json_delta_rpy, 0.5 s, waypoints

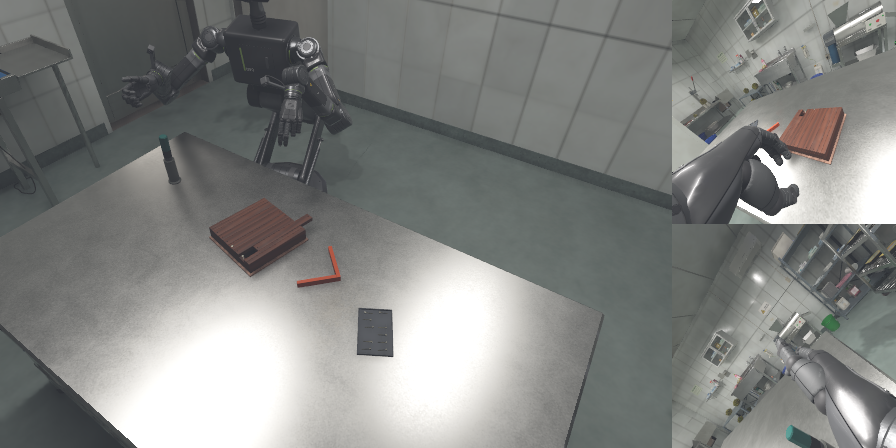R 594 -201 303, 66 75 2, 75 -66 0, 0, tips 64 96 80, 23 81 105, 5 84 111, -13 78 105, -32 69 91. L 583 318 212, 26 -7 -96, -92 -33 -23, 35, tips 15 -22 124, 24 -72 126, 6 -72 125, -10 -40 66, -21 -39 60. Base. Camera 1805 895 1059, -70 -22 -68, -31 95 1

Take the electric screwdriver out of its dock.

{"right": {"position": {"x": 95.3, "y": 141.0, "z": -8.8}, "rotation": {"roll": -0.3, "pitch": 0.3, "yaw": 15.1}, "thumb": {"thumb_x": 0.2, "thumb_y": -0.2, "thumb_z": 0.1}, "index": {"index_x": 0.0, "index_y": 0.1, "index_z": 0.0}, "middle": {"middle_x": 0.0, "middle_y": 0.3, "middle_z": 0.1}, "ring": {"ring_x": -0.2, "ring_y": -0.7, "ring_z": 0.2}, "little": {"little_x": 0.0, "little_y": 0.1, "little_z": 0.0}}, "left": {"position": {"x": -91.4, "y": -13.9, "z": 61.1}, "rotation": {"roll": 9.5, "pitch": -2.0, "yaw": -29.9}, "thumb": {"thumb_x": 0.2, "thumb_y": -0.1, "thumb_z": 0.0}, "middle": {"middle_x": 0.0, "middle_y": -0.2, "middle_z": 0.1}, "ring": {"ring_x": 0.0, "ring_y": -0.1, "ring_z": -0.4}, "little": {"little_x": 0.1, "little_y": -0.1, "little_z": -0.3}}, "base": {"forward": 0.1, "left": -0.2, "turn_left": 0.0}}
